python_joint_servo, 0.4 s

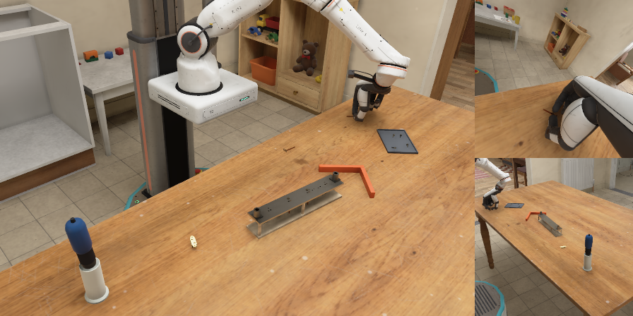R joints -30 49 80 -119 -84 88, 487 384 -2, -10 -9 -99, -64 77 0, 0, tips 24 51 154, 25 83 157, 9 62 105, -14 57 93, -30 56 85. Torso joints 448. Base. Camera 1178 -887 717, -60 58 -55, 69 72 1
arm.servo_j([-0.519, 0.855, 1.389, -2.069, -1.468, 1.536])
arm.gripper.move(0.000)
arm.move_thumb(0.024, 0.051, 0.154)
arm.move_index(0.025, 0.083, 0.157)
arm.move_middle(0.009, 0.062, 0.105)
arm.move_ring(-0.014, 0.057, 0.093)
arm.move_little(-0.030, 0.056, 0.085)
torso.move(0.448)
base.move(0.000, 0.000, 0.000)

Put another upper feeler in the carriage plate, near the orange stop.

arm.servo_j([-0.519, 0.864, 1.385, -2.060, -1.471, 1.533])
arm.move_index(0.025, 0.082, 0.157)
arm.move_middle(0.009, 0.062, 0.106)
arm.move_little(-0.030, 0.056, 0.084)
